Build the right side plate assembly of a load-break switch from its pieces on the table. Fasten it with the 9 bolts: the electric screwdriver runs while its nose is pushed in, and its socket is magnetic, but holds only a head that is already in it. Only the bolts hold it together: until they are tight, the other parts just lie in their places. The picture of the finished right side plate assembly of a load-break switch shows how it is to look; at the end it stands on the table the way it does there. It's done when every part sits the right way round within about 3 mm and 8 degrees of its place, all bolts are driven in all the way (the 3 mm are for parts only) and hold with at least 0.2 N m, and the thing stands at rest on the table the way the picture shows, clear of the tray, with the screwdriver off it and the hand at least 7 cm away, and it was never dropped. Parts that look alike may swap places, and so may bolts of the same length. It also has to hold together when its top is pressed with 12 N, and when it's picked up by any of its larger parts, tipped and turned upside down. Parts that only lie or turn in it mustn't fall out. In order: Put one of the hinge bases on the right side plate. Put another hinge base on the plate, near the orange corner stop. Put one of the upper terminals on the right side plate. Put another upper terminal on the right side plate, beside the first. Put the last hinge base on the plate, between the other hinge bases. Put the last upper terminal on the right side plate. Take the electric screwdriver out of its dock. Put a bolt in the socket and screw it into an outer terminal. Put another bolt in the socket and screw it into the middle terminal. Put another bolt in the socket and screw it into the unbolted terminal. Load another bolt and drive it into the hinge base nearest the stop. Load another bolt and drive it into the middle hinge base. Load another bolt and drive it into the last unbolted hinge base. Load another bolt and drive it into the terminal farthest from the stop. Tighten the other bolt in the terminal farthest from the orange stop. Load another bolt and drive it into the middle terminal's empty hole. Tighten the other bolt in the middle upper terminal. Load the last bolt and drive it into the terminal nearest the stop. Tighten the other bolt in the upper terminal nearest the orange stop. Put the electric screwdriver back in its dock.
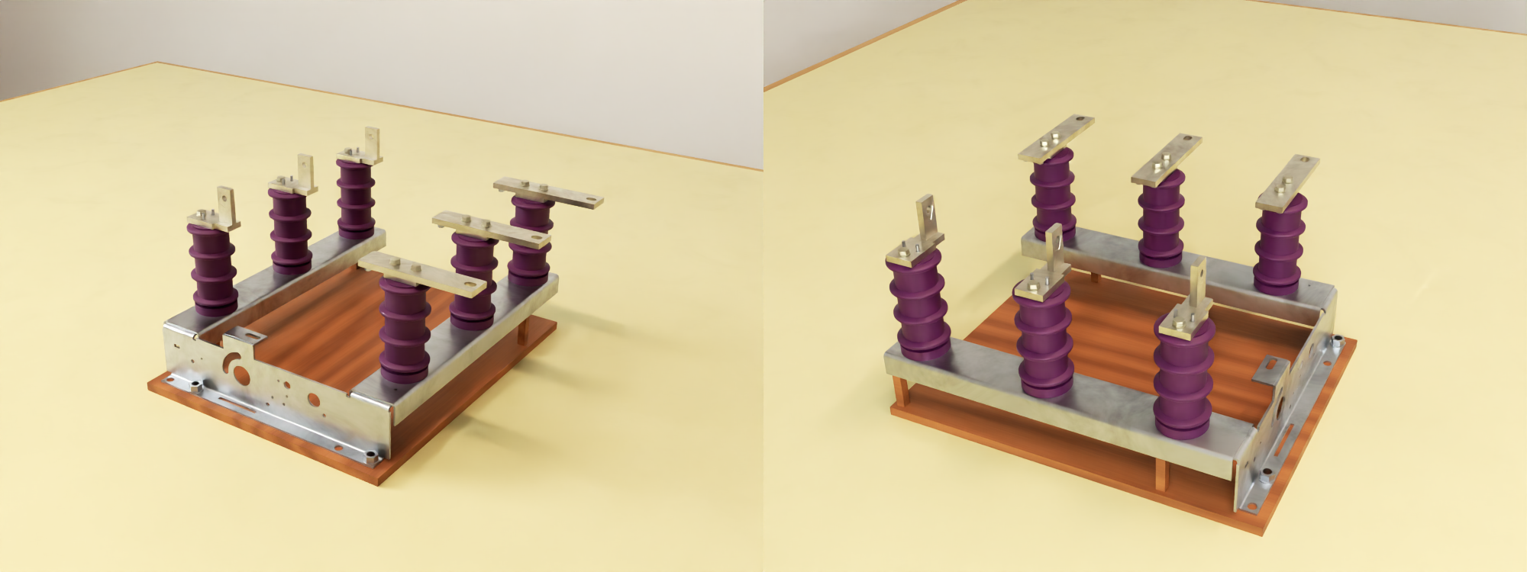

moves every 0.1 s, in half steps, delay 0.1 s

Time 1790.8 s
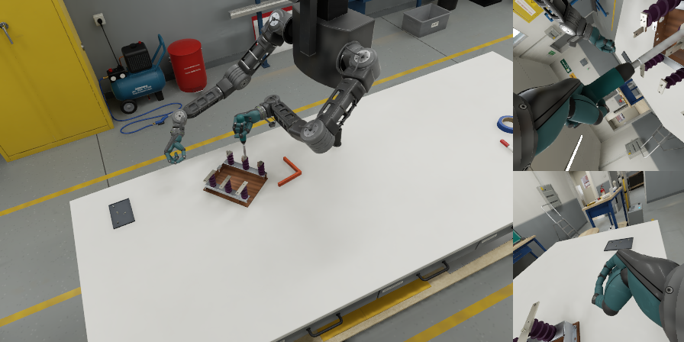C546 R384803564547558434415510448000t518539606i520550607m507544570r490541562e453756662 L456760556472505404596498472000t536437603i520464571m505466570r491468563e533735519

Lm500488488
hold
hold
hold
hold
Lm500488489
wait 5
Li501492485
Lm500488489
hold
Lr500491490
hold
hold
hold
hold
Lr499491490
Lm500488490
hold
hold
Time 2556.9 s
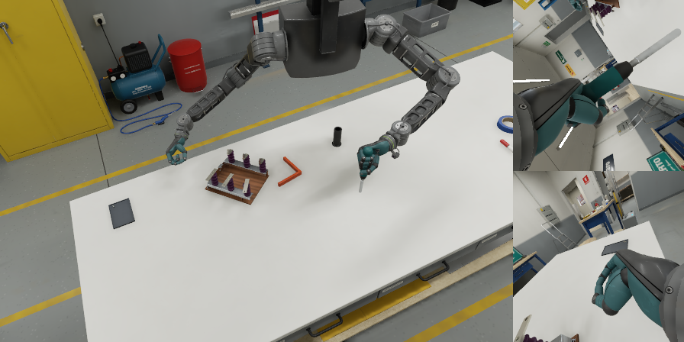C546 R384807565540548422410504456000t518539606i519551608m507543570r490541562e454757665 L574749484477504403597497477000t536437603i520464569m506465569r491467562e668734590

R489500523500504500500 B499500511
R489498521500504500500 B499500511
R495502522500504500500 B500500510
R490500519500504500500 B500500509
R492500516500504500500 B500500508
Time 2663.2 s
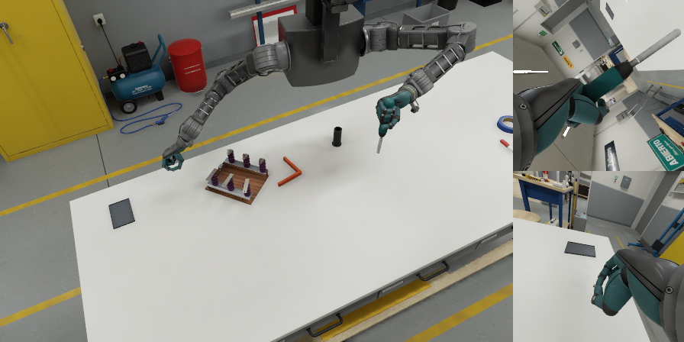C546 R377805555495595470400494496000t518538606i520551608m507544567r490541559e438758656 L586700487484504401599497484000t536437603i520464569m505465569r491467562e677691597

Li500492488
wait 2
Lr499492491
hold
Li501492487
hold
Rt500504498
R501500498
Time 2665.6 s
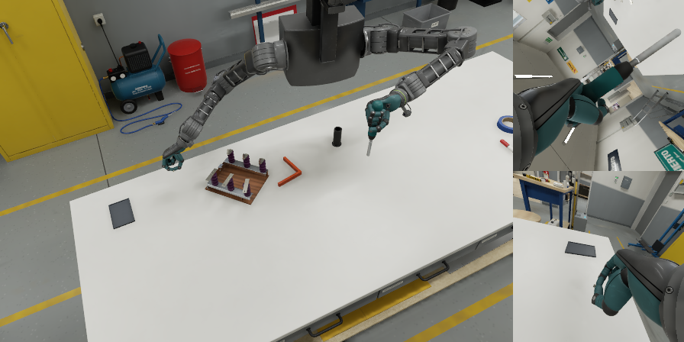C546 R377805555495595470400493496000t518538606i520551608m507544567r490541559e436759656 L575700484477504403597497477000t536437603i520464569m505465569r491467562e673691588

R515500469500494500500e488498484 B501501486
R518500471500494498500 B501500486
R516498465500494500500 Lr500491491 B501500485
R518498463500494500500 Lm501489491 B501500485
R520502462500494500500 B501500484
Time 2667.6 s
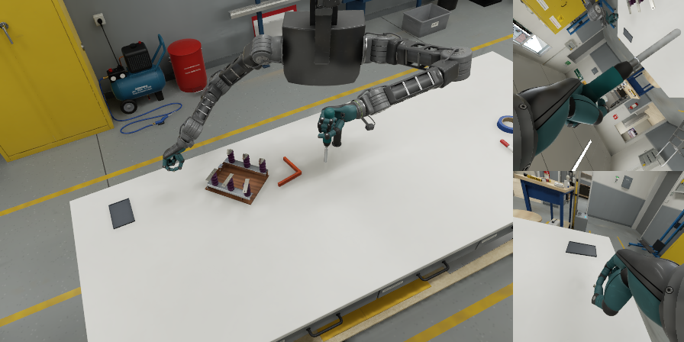C546 R378805554495595470400494496000t518538606i520551608m507544567r490541559e430761658 L531700480451504413587497451000t536437603i520464569m506465569r491467562e656691553

R526500446500490500500 B501501476
R528500446500490500500 Lm499489491 B501501476
R528500446500490500500e491502463 Li500492487 B502501476
R525500444500490500500 B502501475
R527500444500490500500 B501501475
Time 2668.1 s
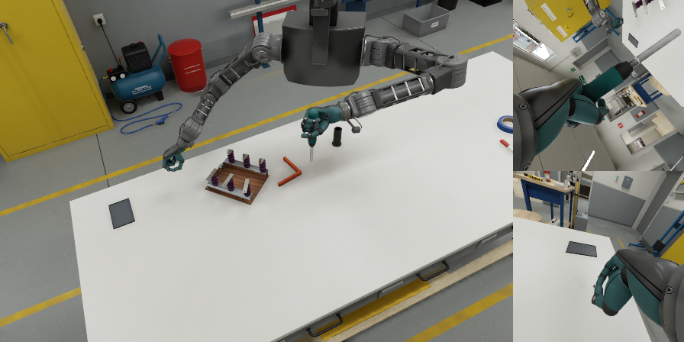C546 R378805554495595470400494495000t518538606i520551608m507544567r490541559e429762658 L518700482443504418582497443000t536437603i519464569m505465569r491467562e648691543

R530500445500490498500e495506462 B501501475
R530500445498490499500 B502501475
R525498442498490500500 Li501492487 B502502475
R527500442500490500500 B501502475
R529502443500490500500e498506457 Lm500489491 B501501475
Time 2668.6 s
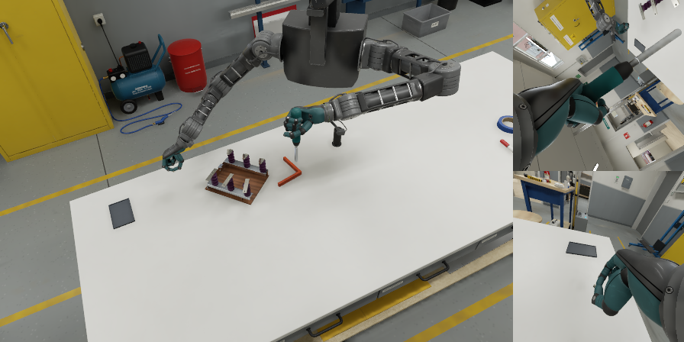C546 R378805554496595469400494495000t518538606i520551608m507544567r490541559e431764658 L503700484435504424576497435000t535437603i519464569m505465569r491467563e639691533

R527500444500490500500 B502501475
R525496442500490500500 B502501475
R529498441500490500500 B501502475
R529502443500490500500 B501502475
R528502446500490500500 Li502492488 B502501475
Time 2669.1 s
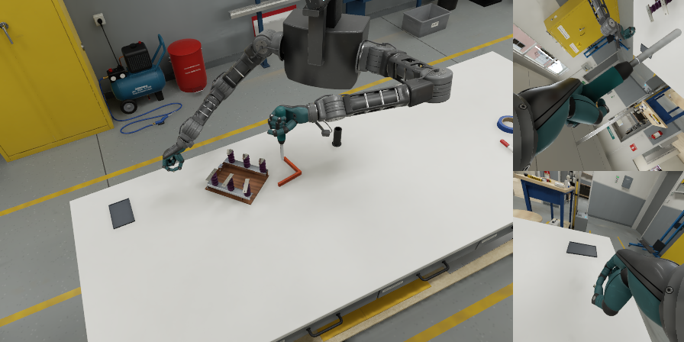C546 R378805554496595470400494495000t518538606i520551608m507544567r490541559e434766657 L490700489428504430570497428000t535437603i519464569m505465569r491467563e630691524

R523498443498490500500 B501501475
R525498442498490500500e501502461 B501502475
R530504447500490500500 Lm500489491r499492491 B501502475
R525498444500490500500 B501502475
R525498444500490500500 B501501476
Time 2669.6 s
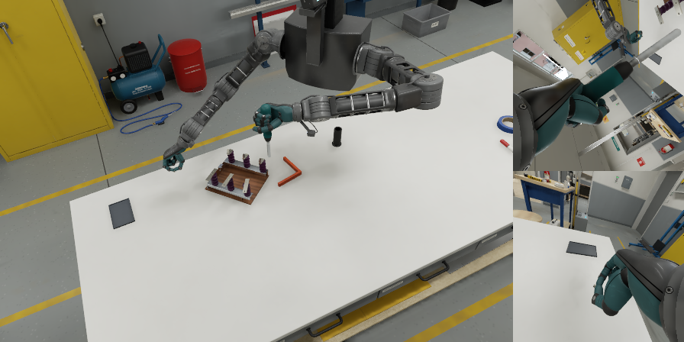C546 R378805554495595470400494495000t518538606i520551608m507544567r490541559e437768656 L477700494422504437562497422000t536437603i520464569m505465569r491467562e619691516

R524500447500490500500 B501501476
R524500447500490500500 B501501477
R526500446500492500500 B501502477
R524500447500492500500 B501502477
R526500448500490500500 B501501477
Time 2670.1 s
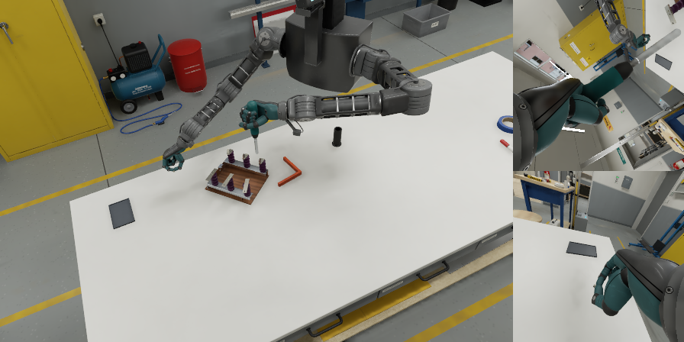C546 R378805554495595470400494496000t518538606i520551608m507544567r490541559e441769654 L465700501417504445555497417000t536437603i520464569m505465569r491468562e609691509

R522498449500490500500 Li501492488 B501501478
R519500452500492500500e500494467 B501502478
R523500451498492500500 B501502479
R523498451498492500500 B501501479
R520500454500492500500 B501501480
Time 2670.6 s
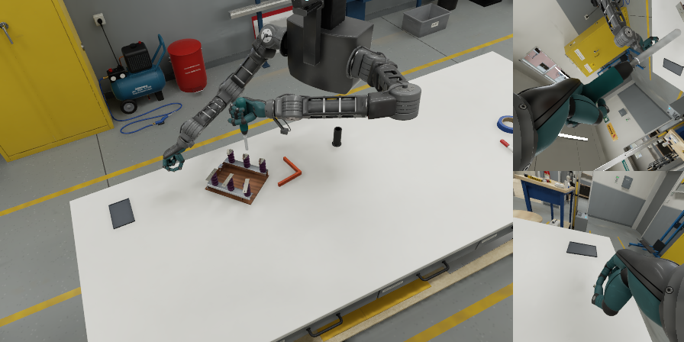C546 R378805554496595469400494495000t518538606i520551608m507544567r490541559e444768653 L455700508412504452548497412000t536437603i520464569m505465569r491468562e598691504

R518500456500492500500 B500501480
R522500455500492500500 B500502481
R521500458500492500500 B501501481
R518500456500492500500 B501501482
R515496459500494500500 B500501483
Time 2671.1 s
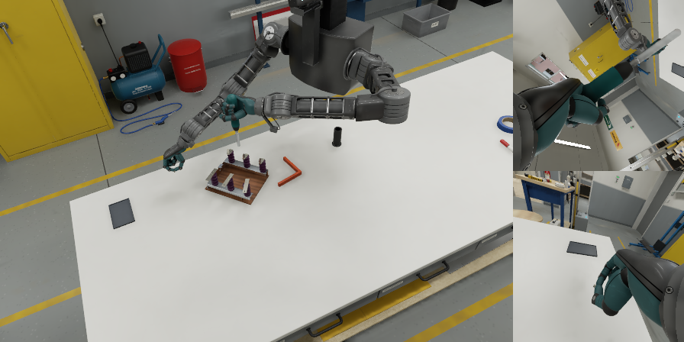C546 R378805554496595470400494495000t518538606i520551608m507544567r490541559e447768651 L446700515409504459541496409000t536437603i520464569m505465569r491468562e589691500

R518500463500494500500 B500501483
R518502463500494500500 B501501484
R514498464500494500500 Lr500491492 B501501484
R514498464500494500500 B500501485
R515500468500494500500 B500501486
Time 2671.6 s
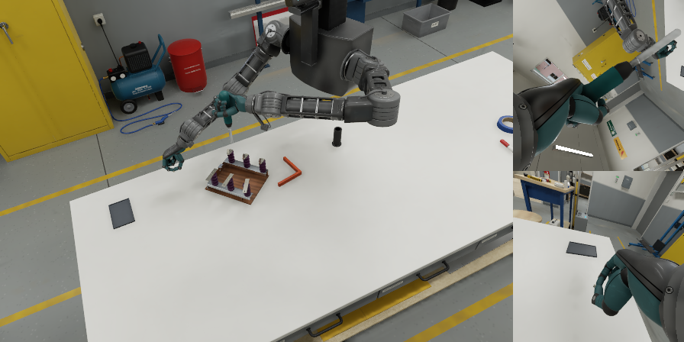C546 R378805554496595470400494495000t518538606i520551608m507544567r490541559e450767650 L439700521407504464536497407000t536437603i520464569m505465569r491467562e581691498

R516502471500494500500 B500501487
R511498470500494500500e498492484 B500501487
R512500472500496500500 B501501488
R510498473500496500500 B501501489
R510500475500496500500 B500501489
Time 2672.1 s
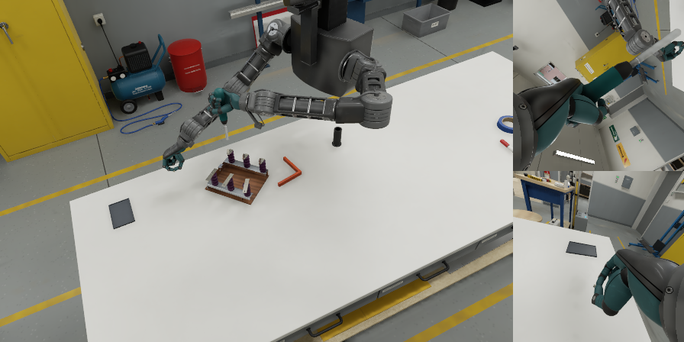C546 R378805554496595470400494495000t518538606i520551608m507544567r490541559e451765649 L434700526405504469531497405000t536437603i520464569m505465569r491467563e575691496

R511500477500496500500 B500501490
R510500481500496500500 B500500491
R505498480 B500500492
R506500484500498500500 B500501493
R506500484500496500500 B500501494
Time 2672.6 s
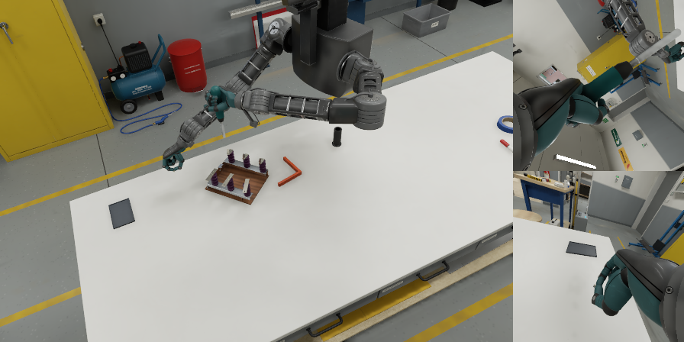C546 R378805554496595470400494496000t518538606i520551608m507544567r490541559e453764648 L431700530404504472528497404000t536437603i520464569m505465569r491467563e570691495

R507500486 Lr499492491 B500500494
R503498489 B500500495
R502498491 B500500496
R504500491500498500500 B500500497
R502500493 B500500497
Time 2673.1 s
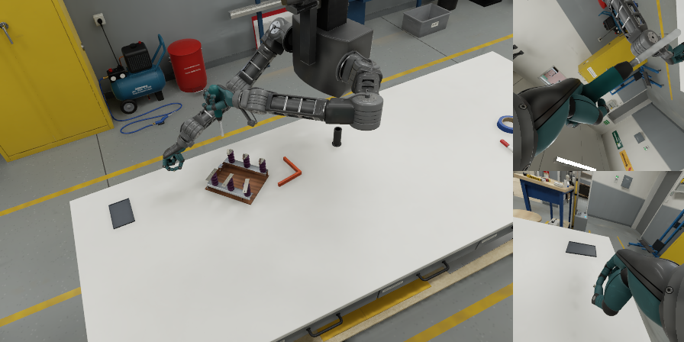C546 R378805554496595470400494496000t518538606i520551608m507544567r490541559e454763647 L429700533404504474526497403000t536437603i520464569m505465569r491467562e567691495

R500500498 Li500492487
R500500498
hold
hold
hold
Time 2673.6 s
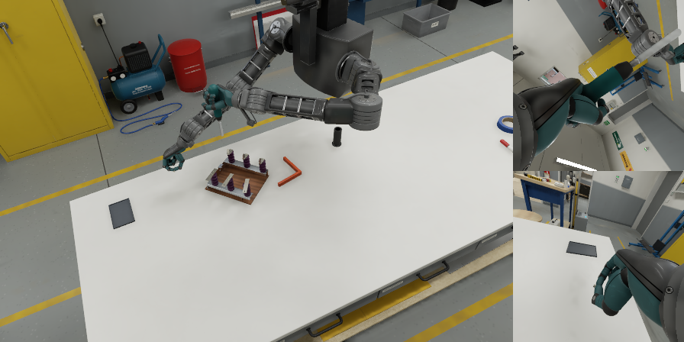C546 R378805554496595470400494495000t518538606i520551608m507544567r490541559e454763647 L429700533403504474525497403000t535437603i519464569m505465569r491467562e567691494

Li501492488
hold
hold
hold
hold
hold
hold
hold
Li502492488
hold
hold
hold
hold
hold
hold
hold
hold
hold
Lm500489490
Li501492487
hold
Lr499491492
Lm500489491
hold
hold
hold
Li501492488
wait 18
Lr500491491
hold
hold
hold
hold
hold
hold
hold
hold
hold
Lm499488492
Lr499491492
hold
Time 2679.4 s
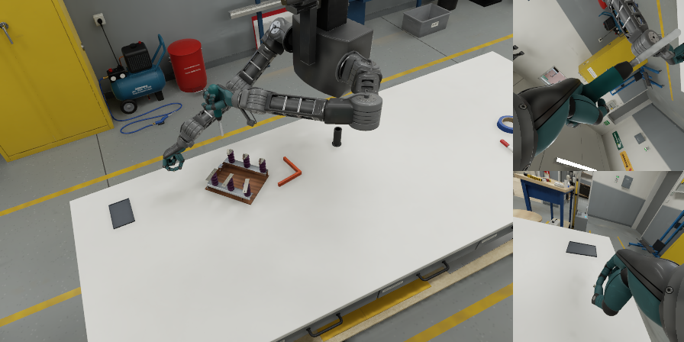C546 R378805554496595470400494495000t518538606i520551608m507544567r490541559e454763647 L429700533403504474525497403000t536437603i520464569m505465569r491467562e567691494

hold
Lm500489491
hold
Lr499492491
hold
L498504499502500500500
R500498500498498499500 L492514494504498501500
R502498501493496498500 L487528489509494504500
R503500503491494496500 L479544482516490508500
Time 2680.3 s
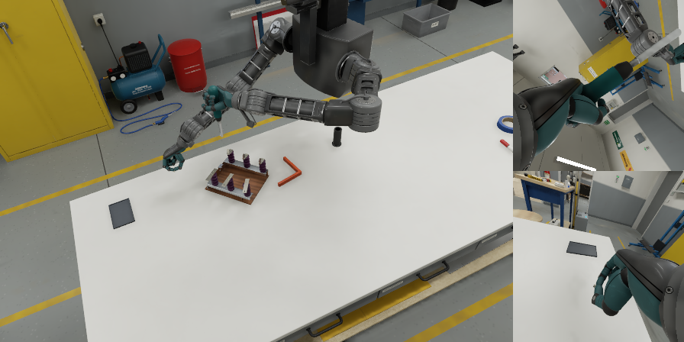C546 R378805554496595469400494495000t518538606i520551608m507544567r490541559e454763648 L428702532404504474526498403000t536437603i520464569m505465569r491467563e566693494

R503498505486492493500 L472560478521486511500
R504498507484490494500 L467572475523482511500
R504498507484488492500 L465576474527478510500m500489490
R504498507482488492500 L465574474529478509500e469588518
R504496507482488492500 L465570474529478507500
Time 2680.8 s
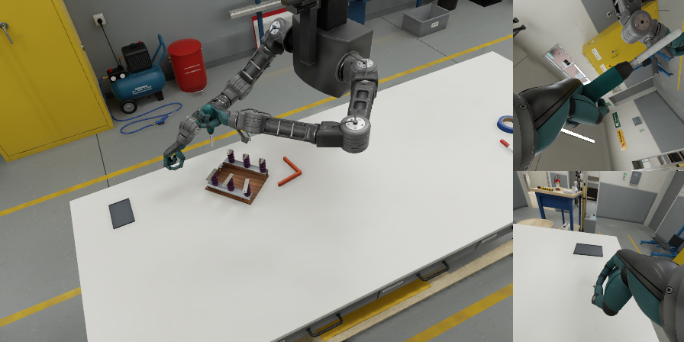C546 R380804555505590458401499487000t518538606i520551608m507544567r490541559e454766654 L421718526408502461539520410000t536437603i520464569m505465569r491467563e560716494

R504498507482488492500 L467568475528476503500e466554523
R505498505482488492500 L468564477527474502500e465538523
R506498507482488492500 L470560477529474499500m500489491
R506498507482488492500t501503498 L470560477528474497500e463526526
R504500507484488492500 L470558479527474493500
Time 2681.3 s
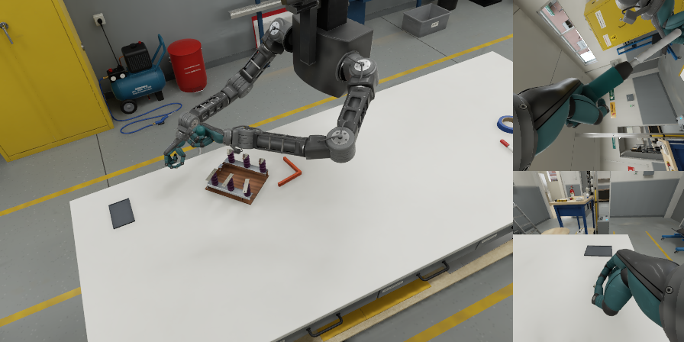C546 R382803556516581444403503476000t518539606i520551608m507544567r490541559e454768661 L412737518419511442556543429000t536437603i520464569m505465568r491467562e551732501

R503498505484490492500 L472554480527476491500
R503498503482490492500 L472550480527476491500
R505500505482488492500 L472548480526474489500
R504500507482488492500 L473546482526474487500e456502529
R504498507482488492500 L473544482525478486500
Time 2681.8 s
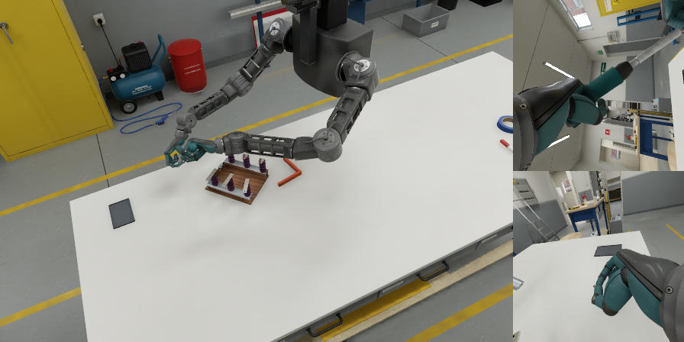C546 R384803557528569434406505465000t518538606i520551608m507544567r490541559e454768665 L405753512436532430573553457000t536437603i520464569m505465568r491467562e540737509

R503498505484488492500 L477536483521480486500
R505498503484490492500 L483526488516484490500
R505498503484490494500 L488518493513490493500
R503500503488492495500 L493510496509494494500
R502500501493494496500 Lr500492491
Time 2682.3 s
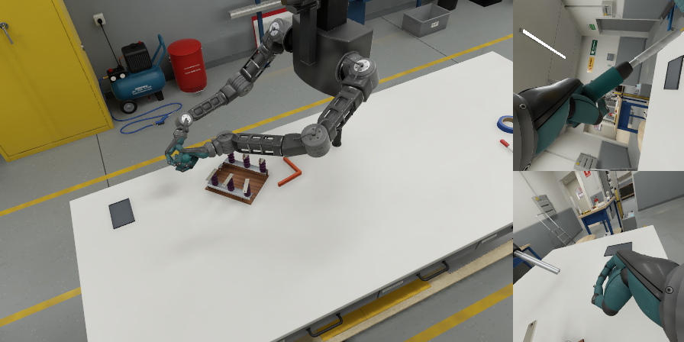C546 R385802559540556427411505455000t518538606i520551608m507544567r490541559e455769665 L400764508452549427584550479000t536437603i520464569m505465568r491467562e531738516

R502498500495498497500 L498498500
Li501492487
L502500500502500501500
hold
hold
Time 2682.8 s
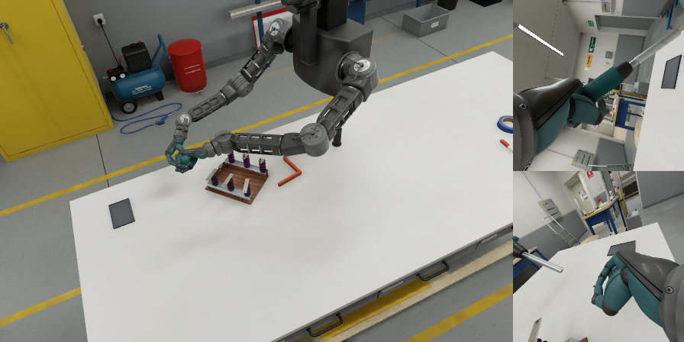C546 R386802559543552426412505453000t518538606i520551608m507544567r490541559e455769664 L400764508453551428585550480000t536437603i520464569m506465568r491468562e531738516

hold
hold
hold
hold
hold
hold
hold
hold
hold
hold
hold
hold
Lr499491492
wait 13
Lm500488492
hold
hold
hold
Lr500492491
hold
Lm499489491
hold
hold
Lm500489491
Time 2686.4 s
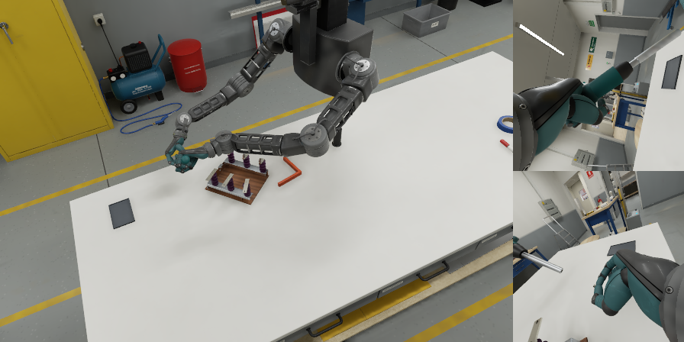C546 R386802559543552426412505453000t518538606i520551608m507544567r490541559e455769664 L400764508453551428584550481000t536437603i520464569m505465569r491467562e531738516

hold
hold
hold
Lr499492491
Li501492488
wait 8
Rt500504498
hold
Lm500489491
hold
hold
hold
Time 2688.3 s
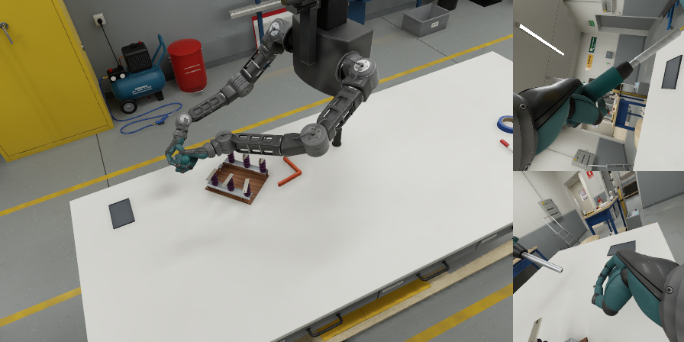C546 R386802559543552426412505453000t518539606i520551608m507544567r490541559e455769664 L400764508453551428584550481000t536437603i520464569m505465569r491468562e531738516

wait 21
Lr500491492
hold
hold
hold
Rt501503498
hold
hold
L498498500
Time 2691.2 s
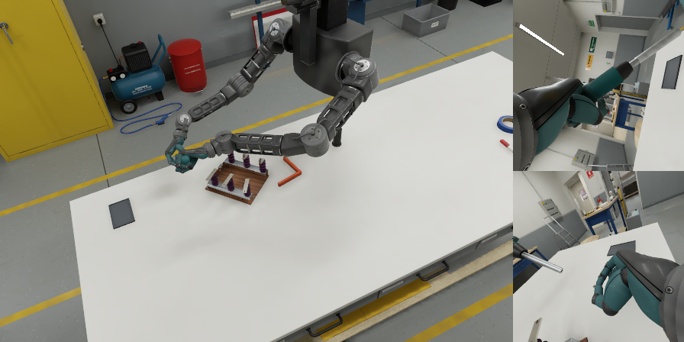C546 R386802559543552426412505453000t518539606i520551608m507544567r490541559e455769664 L400764508453551428584550481000t536437603i520464569m505465569r491467563e531738516

L497500503500502502500
L494504508499506504500r499492491
L489510513496510509500
L486514518495514514500
L481518523496516516500
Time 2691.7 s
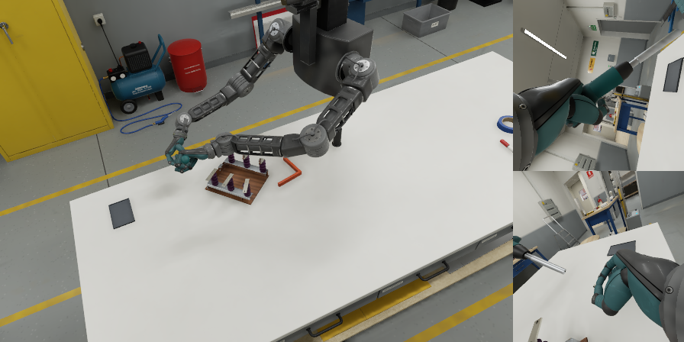C546 R386802559543552426412505453000t518539606i520551608m507544567r490541559e455769664 L398765509448547429582553476000t536437603i520464569m505465569r491467562e531739517

L480520528494518516500e493522520
L482522527495516514500
L485520522496512509500
L490514517498506507500
L494506510499504504500m501489490
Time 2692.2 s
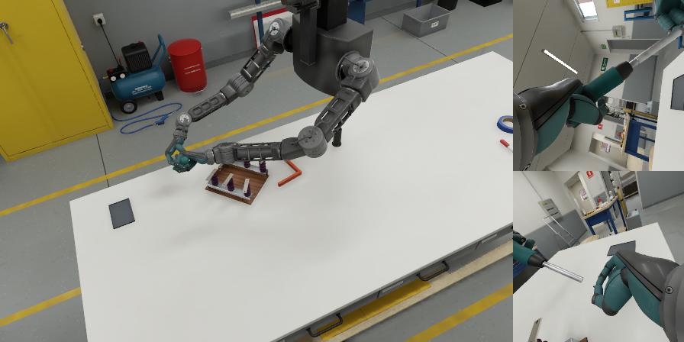C546 R386802559543552426412505453000t518539606i520551608m507544567r490541559e455769664 L393771516433536435570560462000t536437603i520464569m505465569r491467562e529745523

L497502505
hold
Lm500489491
hold
hold
Li502492487
hold
Lm499489491
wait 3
Lr500491492
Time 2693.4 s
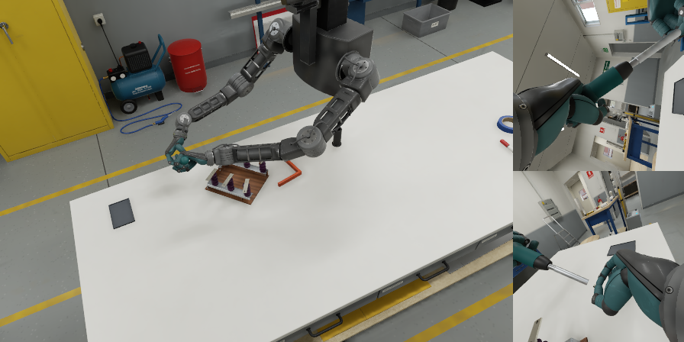C546 R386802559543552426412505453000t518539606i520551608m507544567r490541559e455769664 L392772518432534436568561460000t536437603i520464569m505465568r491468562e529746524

Li501492488
hold
hold
hold
hold
hold
hold
hold
hold
hold
hold
Lm500489491r499491491
hold
Li501492487
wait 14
Li500492488
hold
hold
hold
hold
Li501492488
hold
hold
hold
hold
hold
hold
hold
Rt500503498 Li502492488
hold
hold
hold
hold
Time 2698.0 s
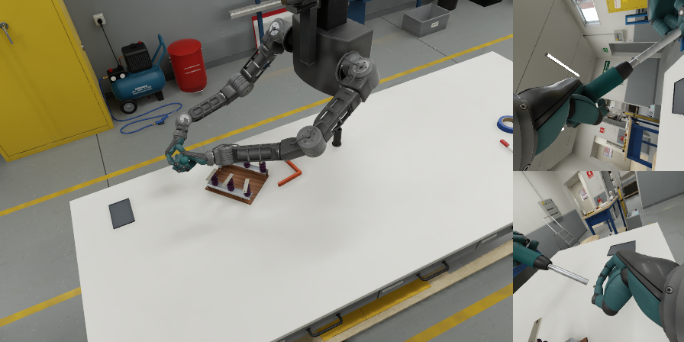C546 R386802559543552426412505453000t518539606i520551608m507544567r490541559e455769664 L392772518432534436568561460000t536437603i520464569m505465569r491467562e529746524

hold
hold
hold
hold
Li501492488
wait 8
L498502500501498498500
L497510503503498497500
L497514505503496495500
L497512505503496495500
L497506505503496497500
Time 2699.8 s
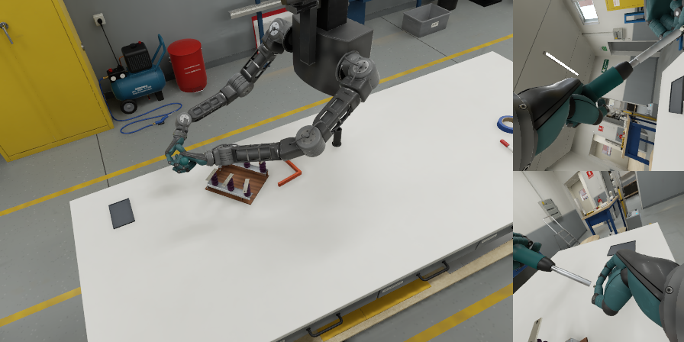C546 R386802559543552426412505453000t518539606i520551608m507544567r490541559e455769664 L392774518433536435570560462000t536437603i520464569m505465569r491467562e528747525

L499502502
hold
L500500500
L499500502
hold
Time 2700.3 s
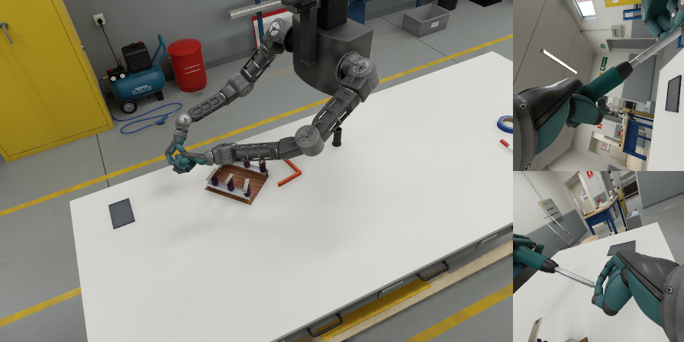C546 R386802559543552426412505453000t518539606i520551608m507544567r490541559e455769664 L392775519435537434571560464000t536437603i520464569m505465569r491467562e527747527

L499498502
L499498502m500488492
L499498502
hold
hold
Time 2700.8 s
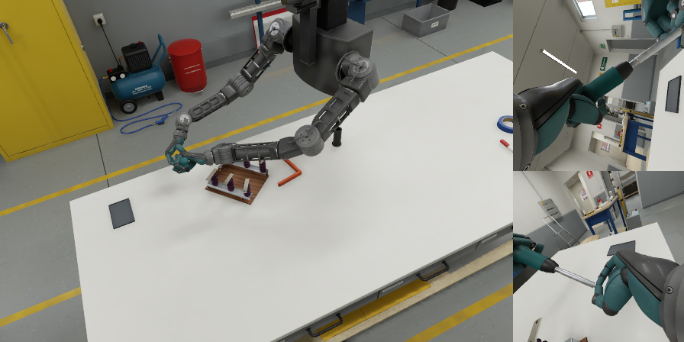C546 R386802559543552426412505453000t518539606i520551608m507544567r490541559e455769664 L392775519435537434571560464000t536437603i520464569m506465569r491467562e527747527

Lm500489491
L498500499
L498502499
hold
L498500500
Li500492487
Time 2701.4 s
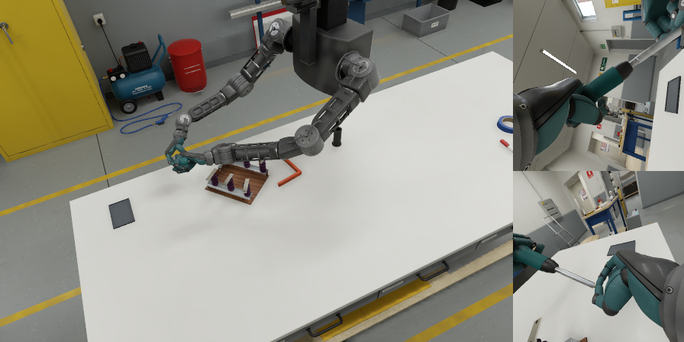C546 R386802559543552426412505453000t518539606i520551608m507544567r490541559e455769664 L391775519435538434571560464000t536437603i520464569m506465569r491467562e527747527

L500498502
hold
hold
R498500500 Lm500489491
Li501492488
L500500500
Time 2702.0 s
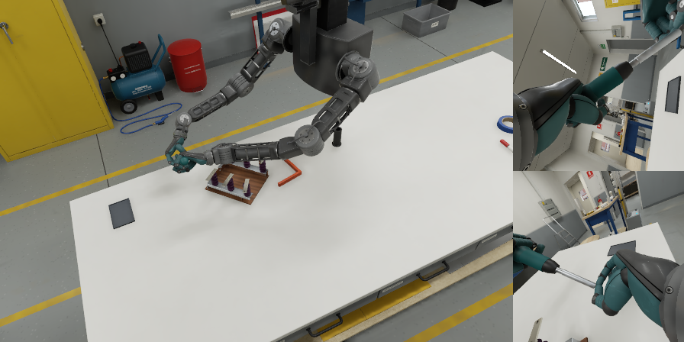C546 R386802559543552426412505453000t518539606i520551608m507544567r490541559e455769664 L392775520435537434571560464000t535437603i519464569m506465569r491467562e527747527

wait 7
Li502492488
hold
hold
hold
hold
hold
Rt501503499
hold
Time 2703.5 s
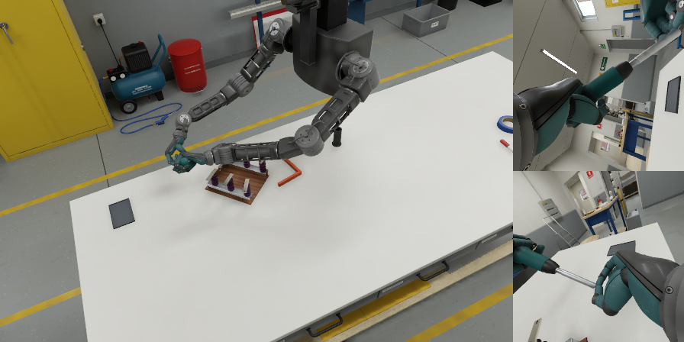C546 R386802559543552426412505453000t518539606i520551608m507544567r490541559e455769664 L392775520435537434571560464000t536437603i520464569m506465569r491467562e527747527

Li501492487
hold
Lm500489490
hold
hold
hold
hold
hold
Lm499489491
hold
hold
hold
hold
hold
Lm500489491
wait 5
Rt501502499
R500500500
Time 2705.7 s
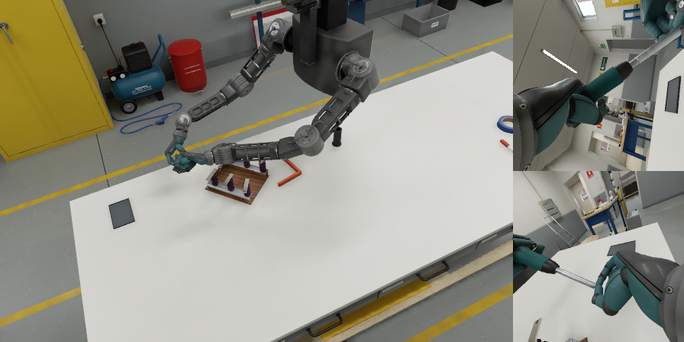C546 R386802559543552426412505453000t518539606i520551608m507544567r490541559e455769664 L392775520435537434571560464000t536437603i520464569m505465569r491467562e527747527

R499502502m500500501 Li501492488
R497504505r500500501
R495506505t500501499i500498499m500500502
R496508507r500500502
R494510510
R495514512m500500501
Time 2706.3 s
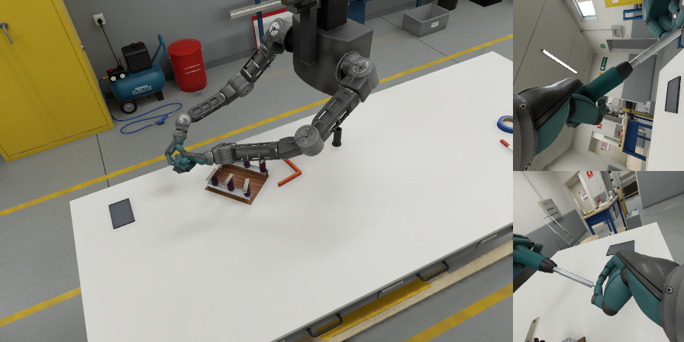C546 R385803560543552426412505453000t519538606i519551608m507544568r490541561e455769664 L392775520435537434571560464000t536437603i520464569m505465569r491467562e527747527

R494512510t499501500i500499499
R497506505
Rm500500501 Lm500489491
hold
hold
hold
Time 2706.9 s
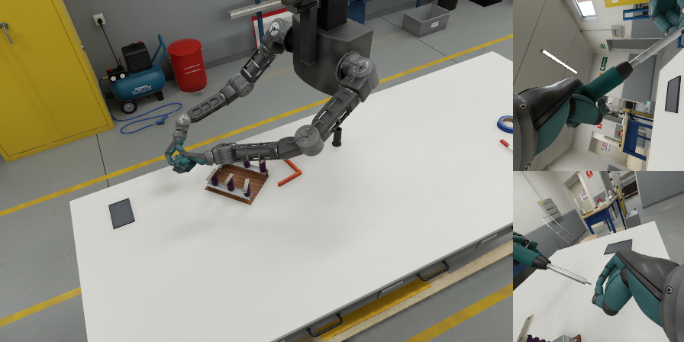C546 R384805562543552426412505453000t518539606i519550607m507544570r490541562e455769664 L392775520435537434571560464000t536437603i520464569m505465569r491467562e527747527

hold
hold
Rr500499501
hold
hold
hold
hold
hold
hold
hold
hold
Lr499491492
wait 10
